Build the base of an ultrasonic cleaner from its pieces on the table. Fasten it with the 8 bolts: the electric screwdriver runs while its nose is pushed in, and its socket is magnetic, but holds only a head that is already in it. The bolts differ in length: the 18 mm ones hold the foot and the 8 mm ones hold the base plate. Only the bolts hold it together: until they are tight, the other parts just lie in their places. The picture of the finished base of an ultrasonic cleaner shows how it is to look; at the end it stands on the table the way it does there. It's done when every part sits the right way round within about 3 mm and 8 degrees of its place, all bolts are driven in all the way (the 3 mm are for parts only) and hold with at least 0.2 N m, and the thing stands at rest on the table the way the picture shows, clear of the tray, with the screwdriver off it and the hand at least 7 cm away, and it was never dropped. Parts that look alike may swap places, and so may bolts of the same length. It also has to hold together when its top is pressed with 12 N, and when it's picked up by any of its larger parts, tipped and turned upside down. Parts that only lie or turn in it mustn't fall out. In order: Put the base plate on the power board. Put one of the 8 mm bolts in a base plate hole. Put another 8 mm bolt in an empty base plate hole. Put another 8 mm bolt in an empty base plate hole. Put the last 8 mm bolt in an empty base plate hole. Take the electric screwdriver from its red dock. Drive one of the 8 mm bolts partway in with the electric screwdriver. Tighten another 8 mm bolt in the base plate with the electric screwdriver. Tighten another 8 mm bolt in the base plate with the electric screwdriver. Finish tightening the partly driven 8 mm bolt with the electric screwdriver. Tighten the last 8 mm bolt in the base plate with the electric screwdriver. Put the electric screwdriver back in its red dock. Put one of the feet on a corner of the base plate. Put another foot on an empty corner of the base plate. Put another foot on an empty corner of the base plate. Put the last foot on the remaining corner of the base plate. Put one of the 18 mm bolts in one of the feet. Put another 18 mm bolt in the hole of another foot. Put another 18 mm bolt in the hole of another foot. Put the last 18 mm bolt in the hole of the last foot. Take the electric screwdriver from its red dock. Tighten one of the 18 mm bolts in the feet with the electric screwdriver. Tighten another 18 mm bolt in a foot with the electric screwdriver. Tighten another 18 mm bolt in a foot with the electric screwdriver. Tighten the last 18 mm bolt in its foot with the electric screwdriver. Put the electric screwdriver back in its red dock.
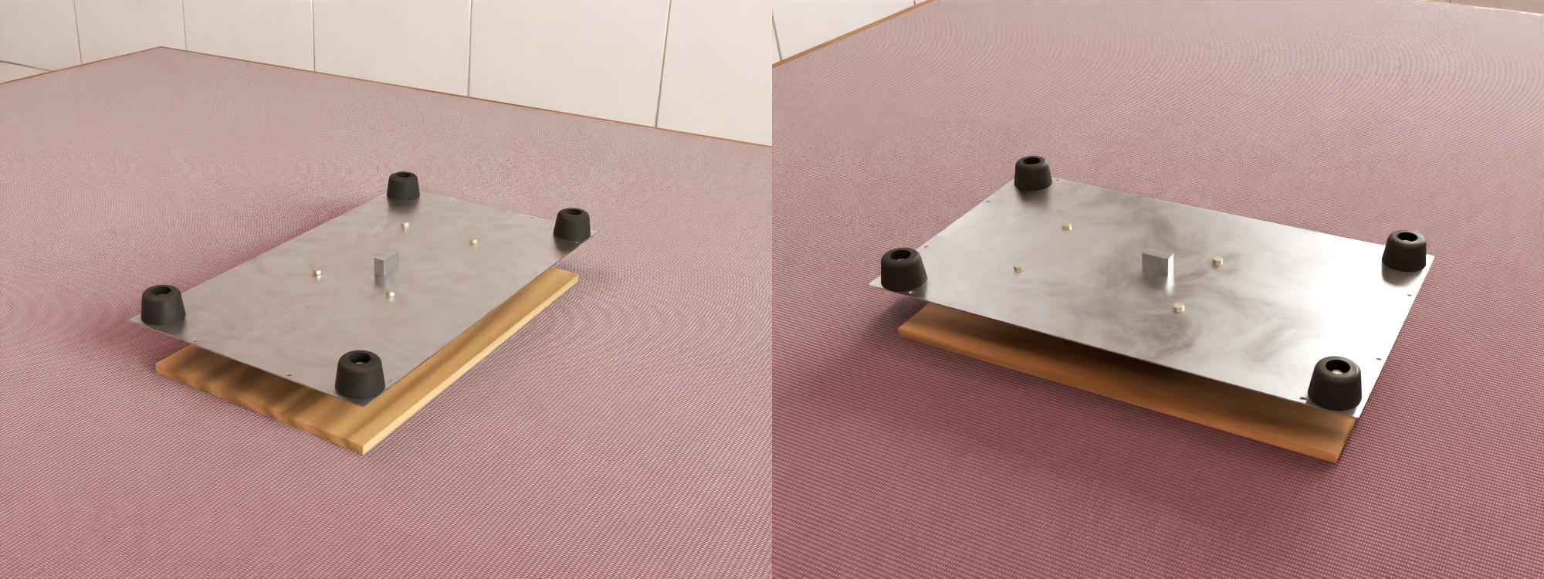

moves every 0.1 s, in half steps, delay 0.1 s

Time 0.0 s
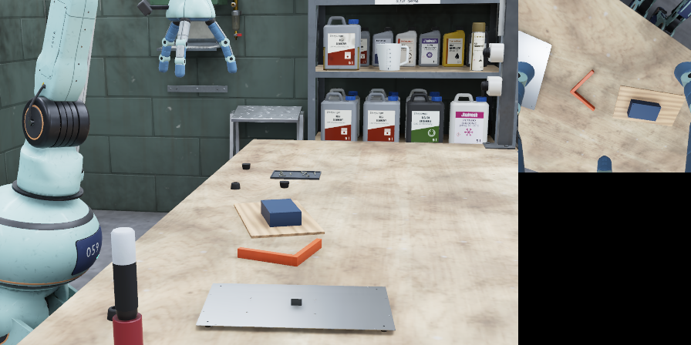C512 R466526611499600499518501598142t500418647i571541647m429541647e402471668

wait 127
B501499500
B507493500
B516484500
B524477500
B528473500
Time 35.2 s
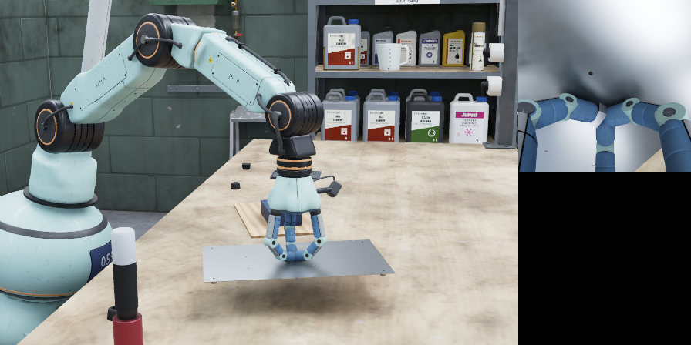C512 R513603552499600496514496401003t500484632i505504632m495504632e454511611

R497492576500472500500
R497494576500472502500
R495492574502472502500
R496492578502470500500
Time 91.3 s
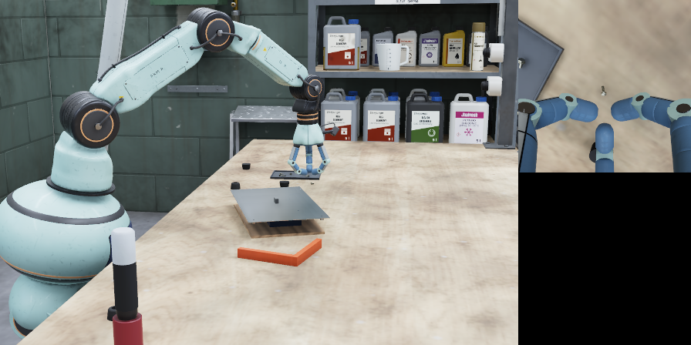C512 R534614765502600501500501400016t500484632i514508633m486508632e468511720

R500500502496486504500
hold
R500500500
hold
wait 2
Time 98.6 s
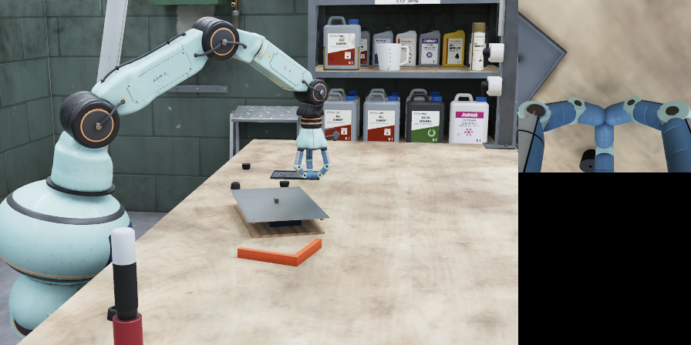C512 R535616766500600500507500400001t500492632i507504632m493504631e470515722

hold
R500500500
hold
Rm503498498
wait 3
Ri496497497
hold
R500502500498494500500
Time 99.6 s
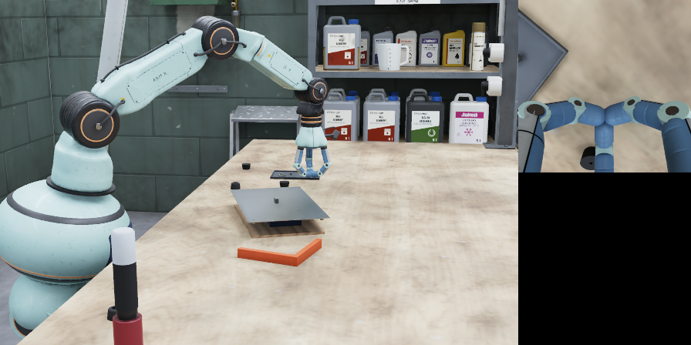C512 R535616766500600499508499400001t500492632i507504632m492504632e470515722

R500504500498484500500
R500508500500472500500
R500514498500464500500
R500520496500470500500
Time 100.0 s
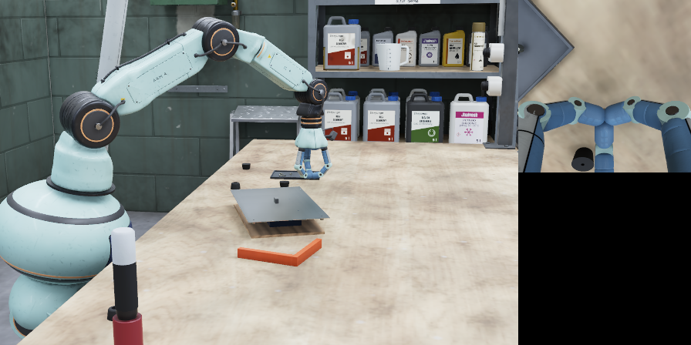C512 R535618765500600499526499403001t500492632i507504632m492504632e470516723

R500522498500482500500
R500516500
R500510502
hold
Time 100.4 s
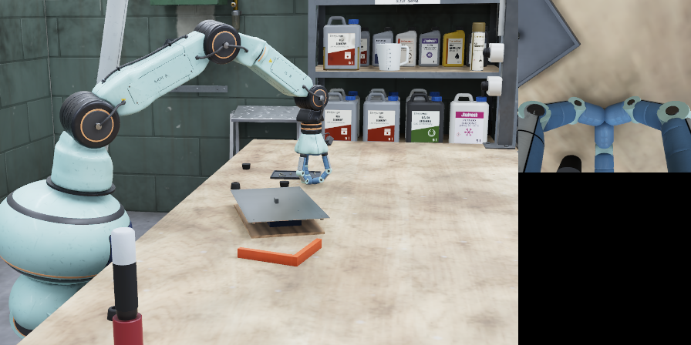C512 R535621765500600499534499406001t500492632i507504632m492504632e471518723

R500502500
Rt500501499i498499498m501499499
Rt500499500i501500500m499500500
Rt500497500i502501500m498501500
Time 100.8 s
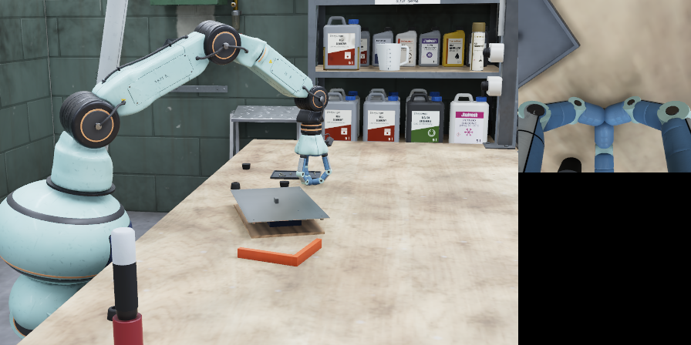C512 R535622765500600499534499406001t500491632i508504632m492504632e471518723

Rt500495500i504502500m496502500
Rt500494500i506504500m495504500
Rm496503501
Rt500497501
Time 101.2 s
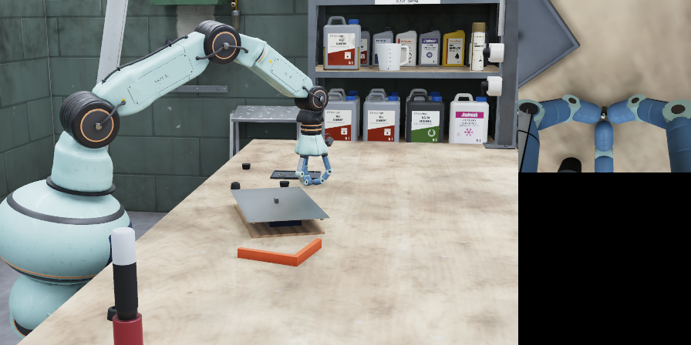C512 R535622765500600499534499406013t500485632i513507632m488507632e471518723

Ri501501501
hold
Rm499501500
R500498500
R500494500t500501500i499500500m500500501
R500488500502506498500m501500500
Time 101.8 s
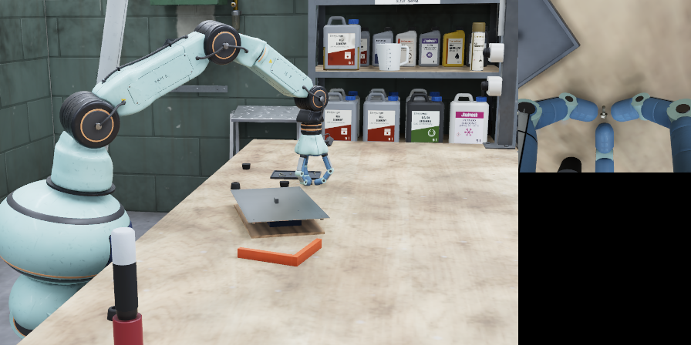C512 R535621765500600499534499406016t500484633i514508633m486508632e471518723

R498484498506518496500
R496484496510532494500
R496484496514544493500
R494486496516554493500
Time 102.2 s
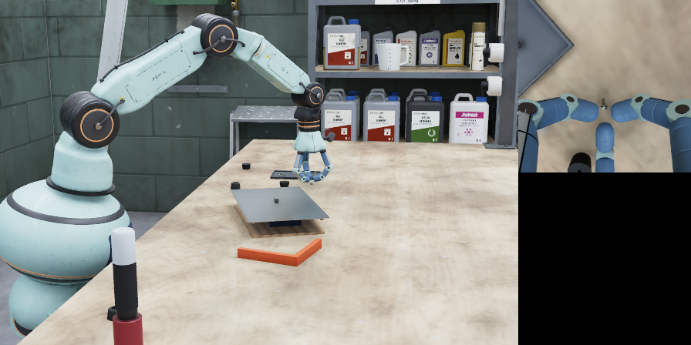C512 R535618765505600505512504401014t500485633i513508633m487508632e469512720

R492490494518562493500
R492490494522564495500
R492490494524562497500
R492490494524558497500
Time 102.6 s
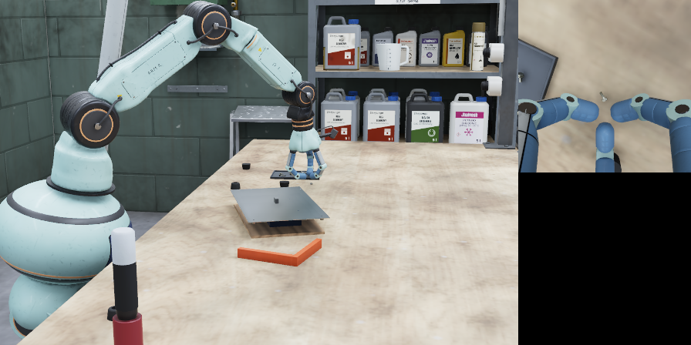C512 R533616764514598516466520408014t500485633i513508633m487508632e465504715

R494492496522552499500
R496494498516540501500
R496496498510524502500
R498498498506512500500
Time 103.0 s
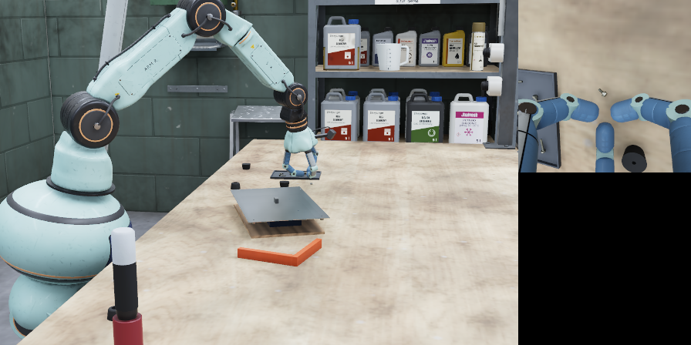C512 R532614764521595523441531425014t500485633i513508633m487508632e462500712

hold
hold
R500500500500500500500
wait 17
R500502500
R504506504
R508512506500498500500
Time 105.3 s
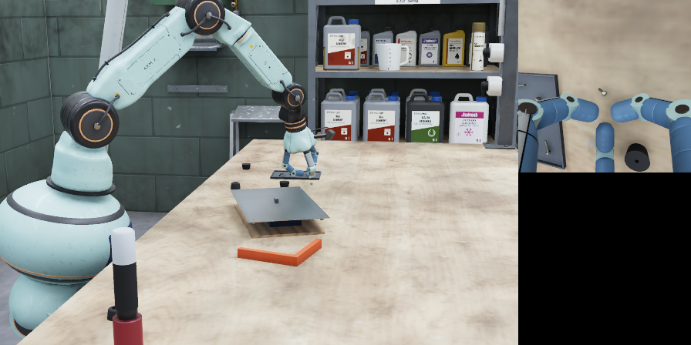C512 R532614764521595524440532427014t500485633i513508633m487508632e463500712

R512520509500494500500
R514526509500494500500
R510526508
R506520504502498500500
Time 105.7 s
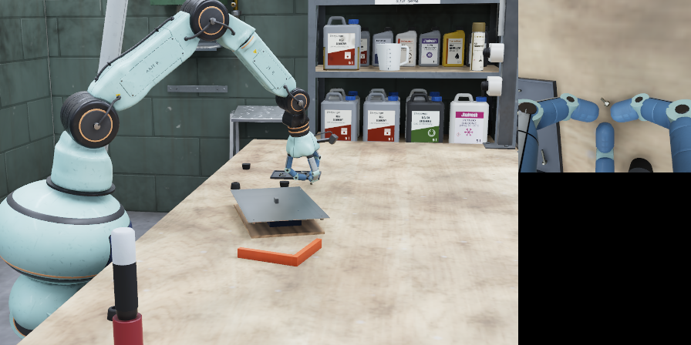C512 R535619766520595524442532425014t500485633i513508633m487508632e466504714

R502514500
R502508500
R500504500
hold
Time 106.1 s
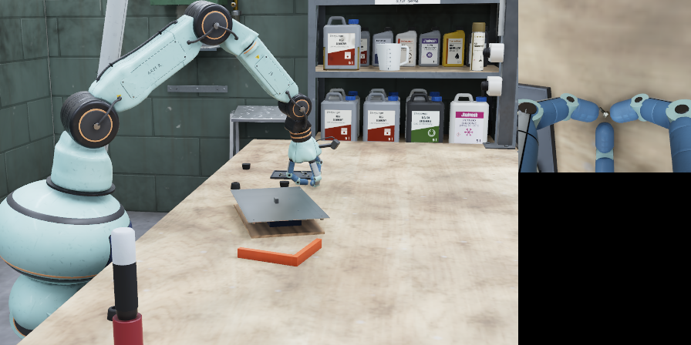C512 R535621766520595525442532425013t500485633i512507632m487507632e467506714

Ri501500501m500500501
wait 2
Rt500504500i498499501m502499501
Rt500505500i496498501m504498501
Rt500505500
Rt500505500i496498500m504498500
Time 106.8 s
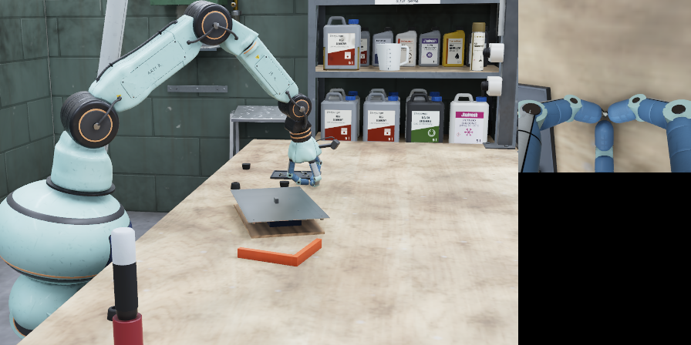C512 R535621766520595525442532425006t500489633i510505633m490505633e467506714

Rt500505500i495498500m504498500
Rt500505500i496498500m504498500
Rt500501499i499499499m501500499
Rt500502498i496498496m504498496
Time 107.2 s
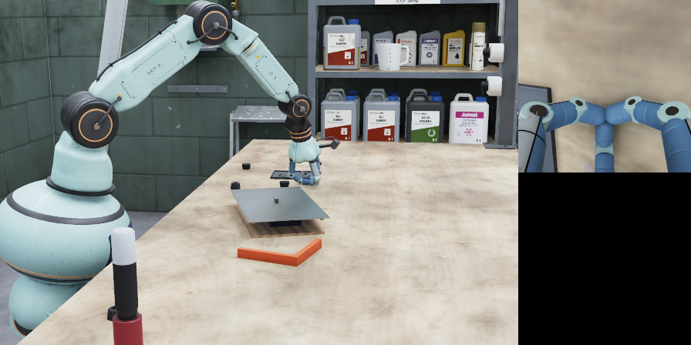C512 R535621766520595526442533425001t500493633i508505634m492504634e467505714

hold
hold
Rt500501499
hold
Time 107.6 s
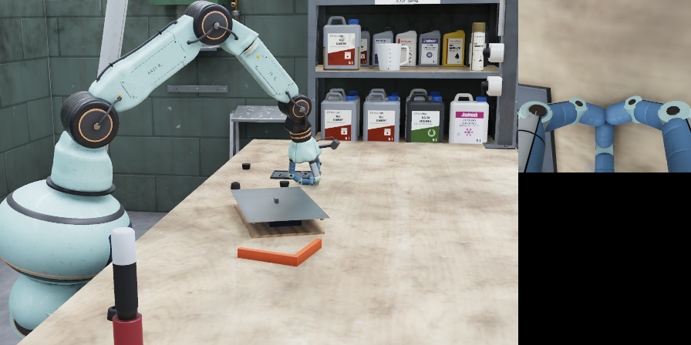C512 R535621766520595525442533425001t500493632i508504633m492504633e467506714

hold
Rt500501500
hold
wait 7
R500498500
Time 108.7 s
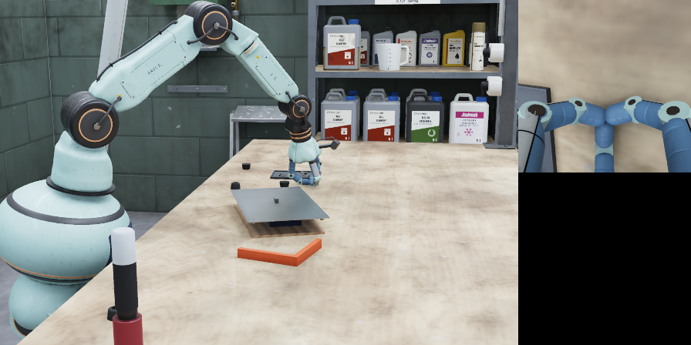C512 R535621766520595525442532425001t500492632i508504632m492504632e467506714

R500494500
R500490500
R500484500t500501500m504498497
R500478500
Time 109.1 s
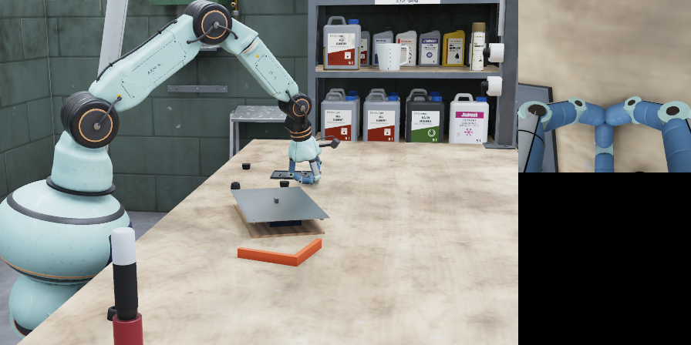C512 R535620766520595525442532425000t500492632i507504632m493504632e466504714

R500478500
R500484500
R502490500
hold
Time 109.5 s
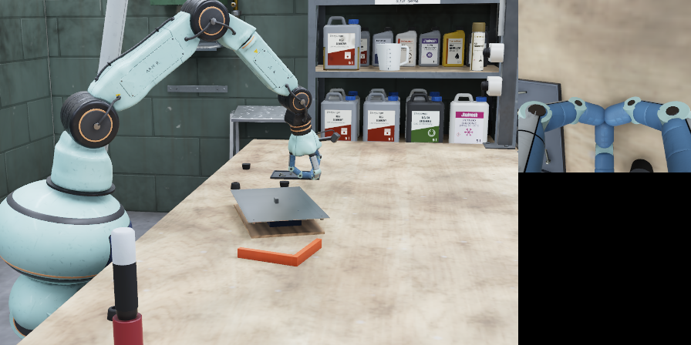C512 R535616766520595525442532425000t500492633i507504632m493504632e465503713

Ri497498498
hold
hold
hold
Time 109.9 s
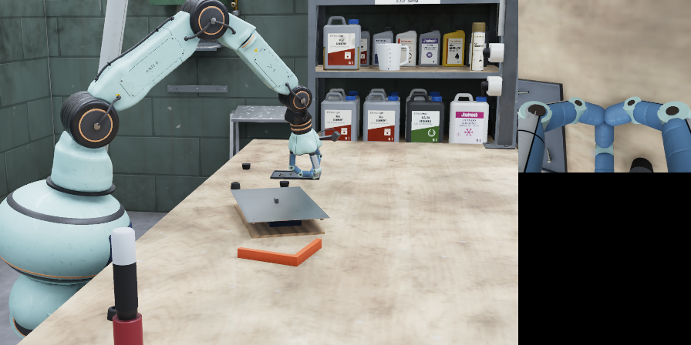C512 R535615766520595525442532425000t500492633i507504632m493504632e465503713

hold
R498498496
R495492488498500500500
R493484474498500502500t500502499
R486476455496500504500
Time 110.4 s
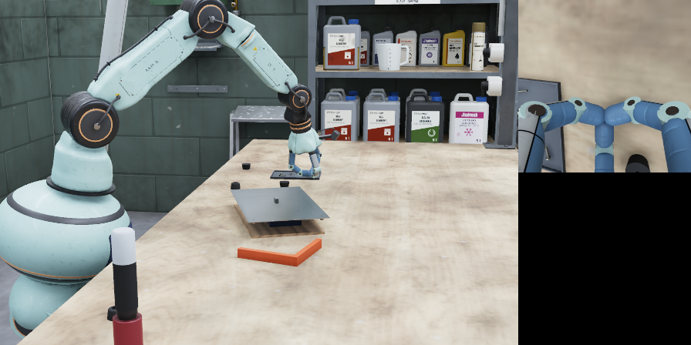C512 R535614763520595525442532425000t500492633i507504632m493504632e464501711

R483470437494500504500
R482464421494502504500
R480464411494502504500
R476466409494500506500
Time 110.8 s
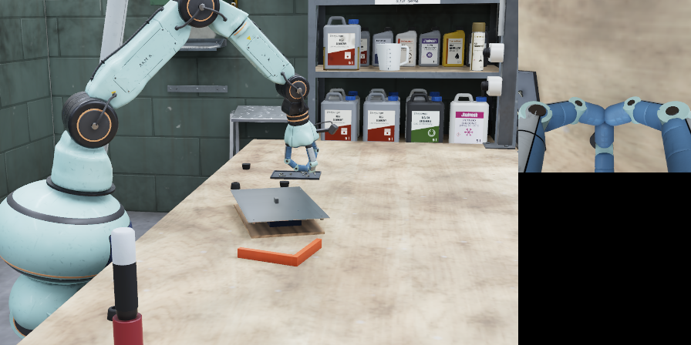C512 R531606747517596521441527424000t500492633i507504632m493504632e458492703

R474468407492500506500
R476472411492502506500
R476478411492502506500i498498498
R476486409492500506500
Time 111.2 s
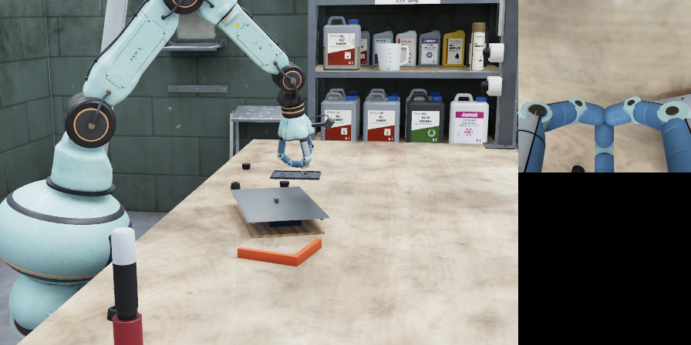C512 R525600726514598516439521424000t500492633i507504632m493504632e451485694

R476494409492500506500
R476500405492502506500
R474502403492502506500
R474500405492500506500
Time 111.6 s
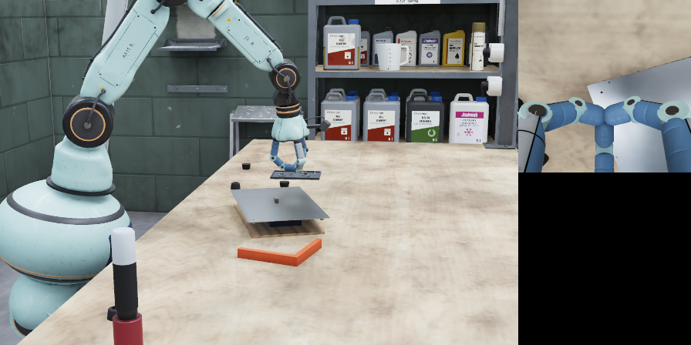C512 R518600703509599511438514423000t500492633i507504632m493504632e447482687

R474500407492500506500m503498498
R476502405492502506500
R478500403492502504500
R476498405492500504500
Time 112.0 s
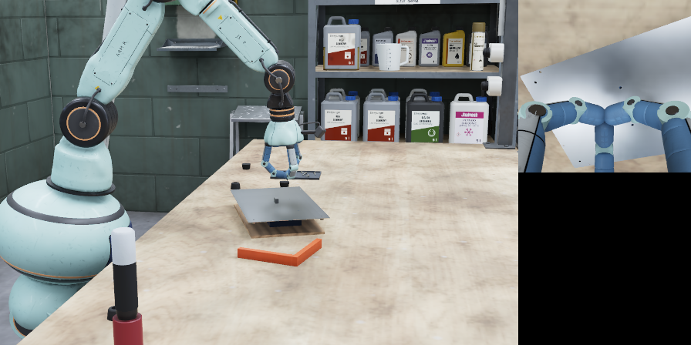C512 R513600685506600507437509423000t500492633i507503632m493504632e444480682

R474500407492500506500
R474504409490502506500
R476508415492502504500
R479512427494500504500t500502498
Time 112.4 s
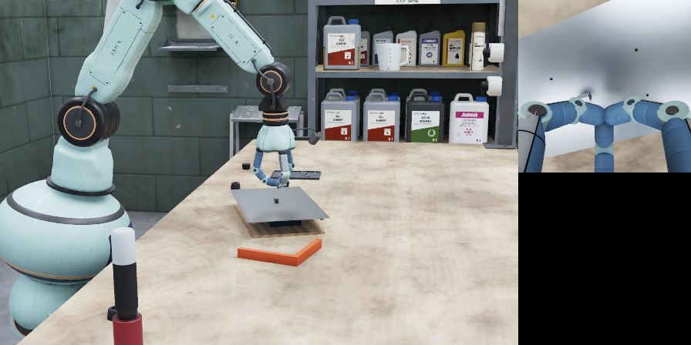C512 R507600665502600502436503423000t500492633i507503632m493504632e443480677

R484514445494500504500
R490514464
R495510482
R498504494i497499499
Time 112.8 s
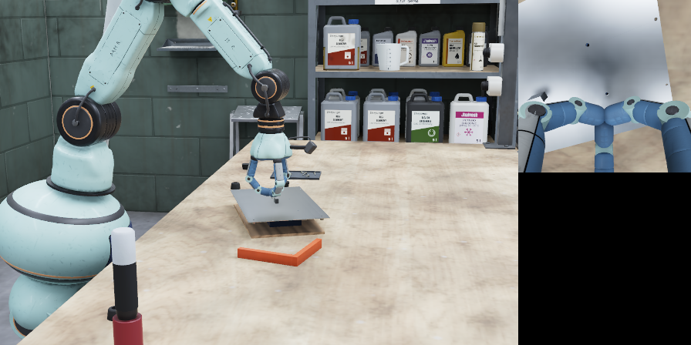C512 R505603656500600500436500423000t500492632i507503632m493503632e444481674

R500502498498500500500
R500500500
hold
hold
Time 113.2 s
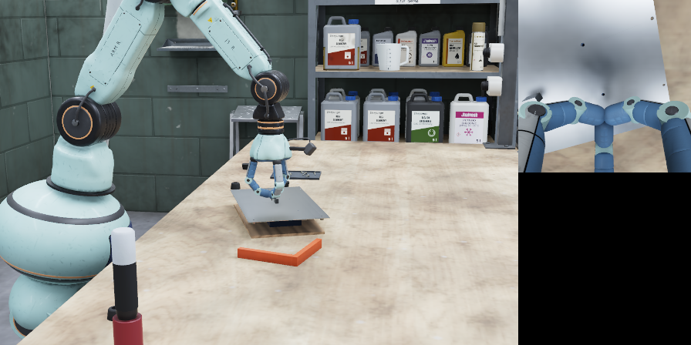C512 R505603656500600499436499423000t500492632i507504632m493503632e444481674

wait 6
R500502500
R500506500
R500512498
R500520498m502499498
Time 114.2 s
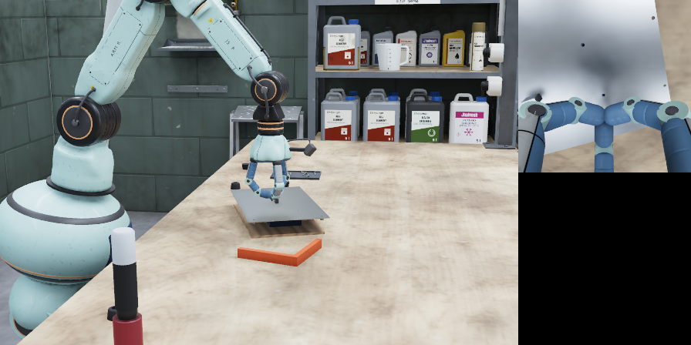C512 R505604655500600499436499423000t500492632i507504632m493503632e445482674

R500524498
R500522498
R500516498
R500510500i498499499
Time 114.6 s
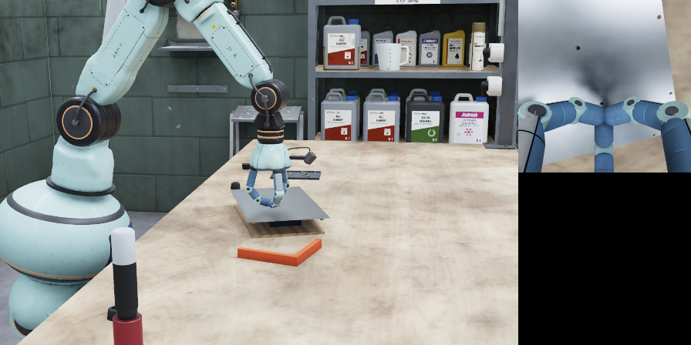C512 R505609655500600499436499423000t500492632i507504632m493503632e447484673

hold
R500502500
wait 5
R500502500t500503498
hold
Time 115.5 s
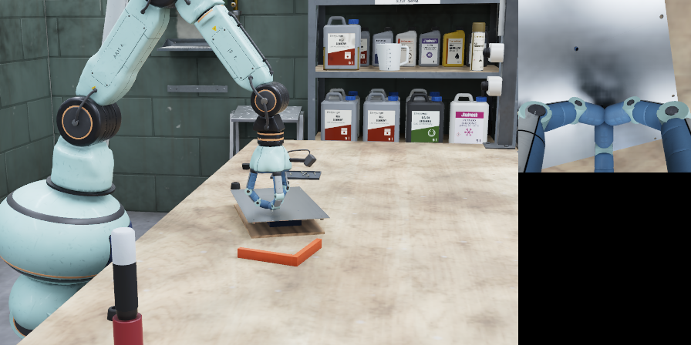C512 R505610655500600499436499423000t500492632i507504632m493503632e448484673

R500502500m502499499
hold
hold
Ri497499498m503499498
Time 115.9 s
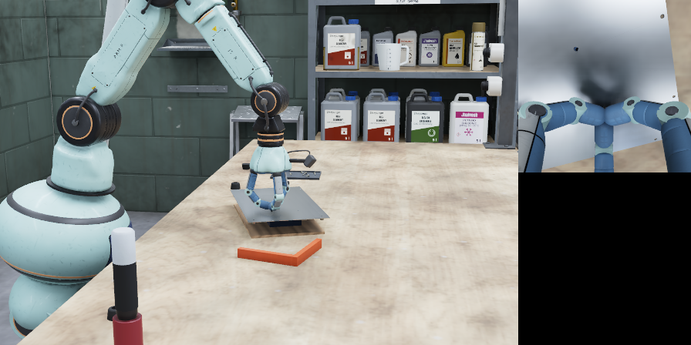C512 R505610655500600499436499423000t500492632i507504632m493504632e448484673

hold
hold
R502502500
Ri497498498
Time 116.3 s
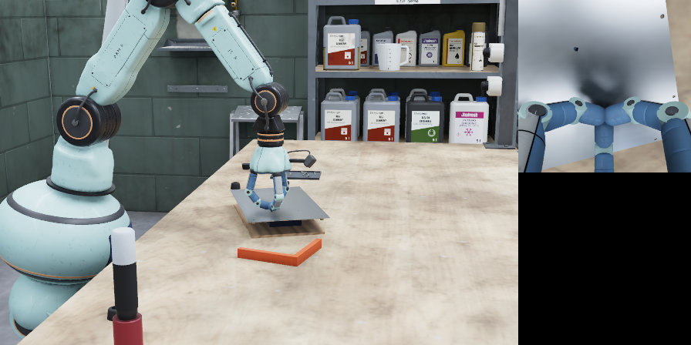C512 R505610655500600499436499423000t500492632i507504632m493504631e448484673

hold
R500502500
hold
hold
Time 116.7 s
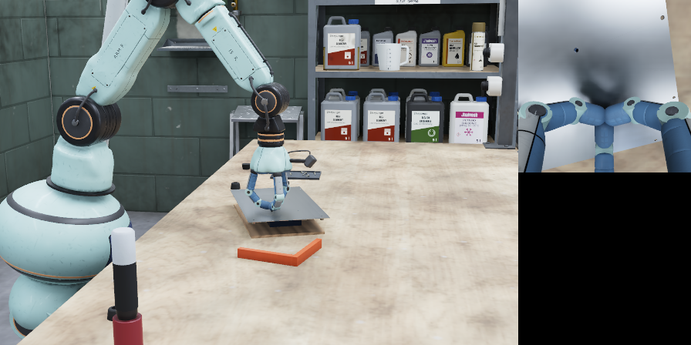C512 R505610655500600499436499423000t500492632i507504632m493504631e448484673

hold
hold
R500500502
R502498502
R502496500
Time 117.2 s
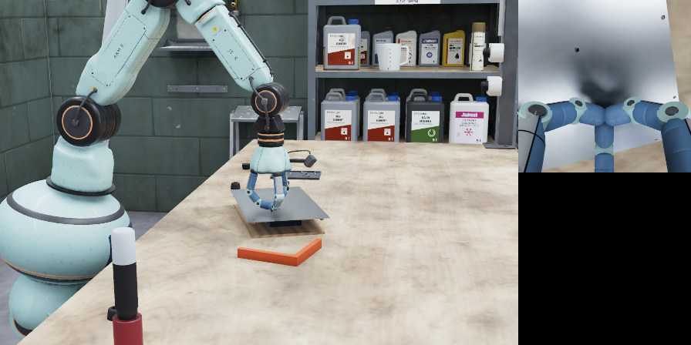C512 R505610655500600499436499423000t500492632i507504632m493504631e448484673

hold
hold
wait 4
Rm503498499
hold
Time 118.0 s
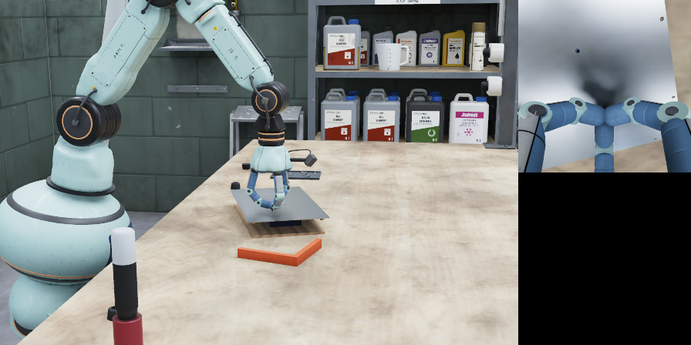C512 R505610655500600499436499423000t500492632i507504632m493504632e448484673

R498504500
hold
R498502500
hold
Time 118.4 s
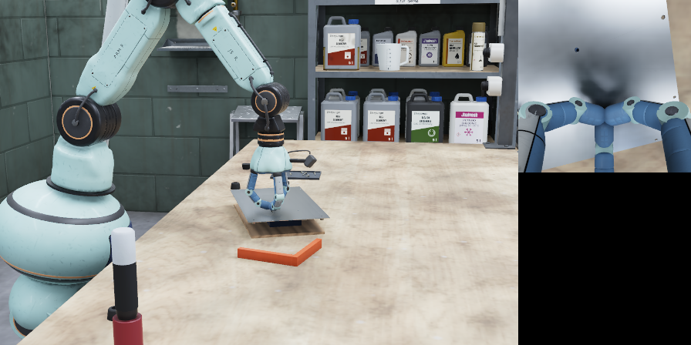C512 R505610655500600499436499423000t500492633i507504632m493503632e448484673

hold
hold
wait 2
R500500500
R500498500
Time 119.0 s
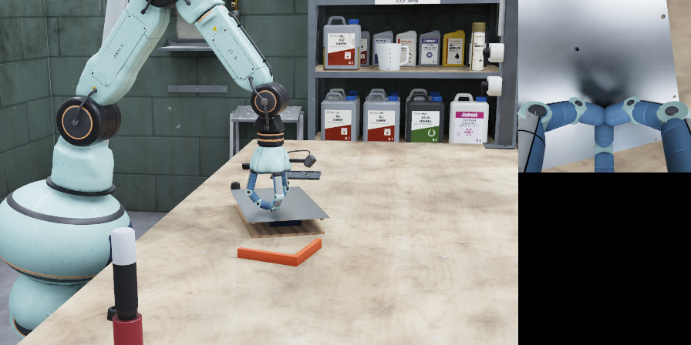C512 R505610655500600499436499423000t500492632i507504632m493503632e448484673

R500496500
hold
hold
hold
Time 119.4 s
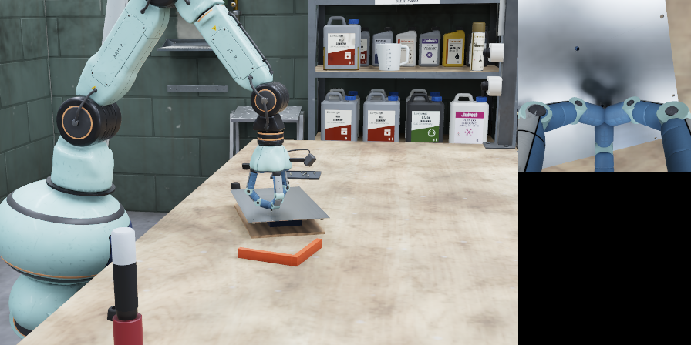C512 R505610655500600499436499423000t500492632i507504632m493503632e448484673

hold
hold
Rm503498498
Ri498498498
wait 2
R500502500
R500504500
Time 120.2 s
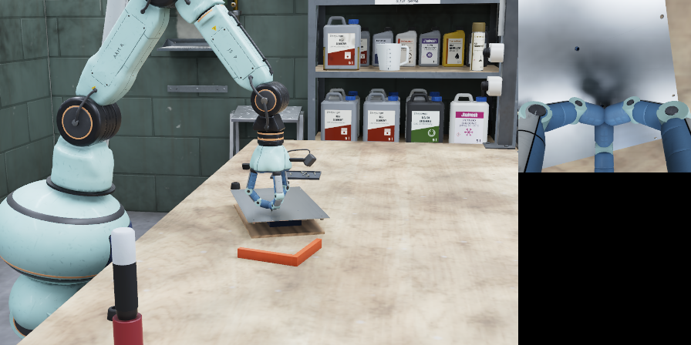C512 R505610655500600499436499423000t500492632i507503632m493503632e448484673

hold
hold
Ri497499498m503499498
hold
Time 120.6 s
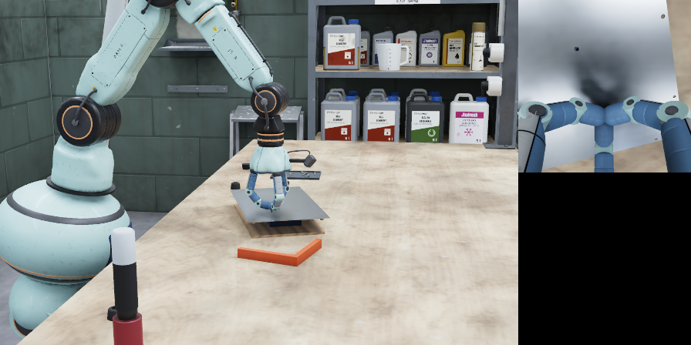C512 R505610655500600499436499423000t500493632i507503632m493503632e448484673

hold
hold
R500502498
R500504498
R500504498t500502499
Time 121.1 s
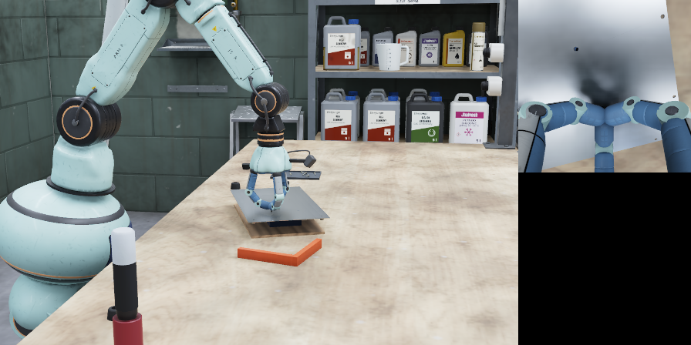C512 R505610655500600499436499423000t500493632i507503631m494503632e448484673

hold
hold
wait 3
R500500498
R502498498
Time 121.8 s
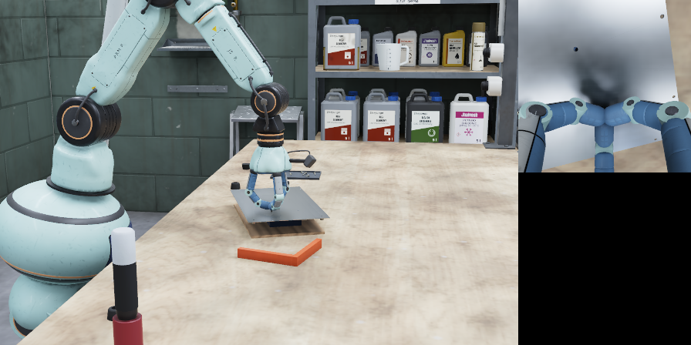C512 R505610655500600499436499423000t500493632i507503631m494503632e448484673

hold
R500498500
hold
hold
hold
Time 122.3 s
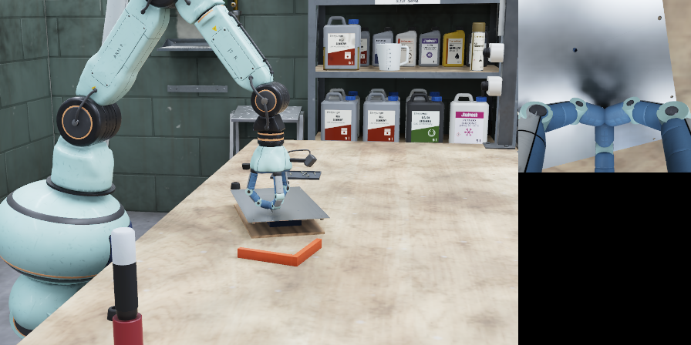C512 R505610655500600499436499423000t500493632i507503631m494503632e448484673

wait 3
R500500502
R500502504
R502504504
hold
hold
